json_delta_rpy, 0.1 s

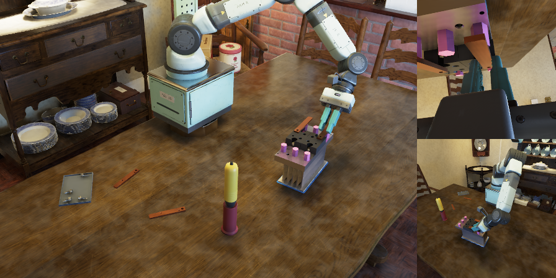R 525 67 174, 9 -70 -71, 99 13 -1, 15. Camera 1024 -1010 877, -57 61 -55, 73 68 0

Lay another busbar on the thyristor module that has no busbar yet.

{"arm": {"position": {"x": 0.0, "y": 0.0, "z": -1.1}, "grip": 0.00}}
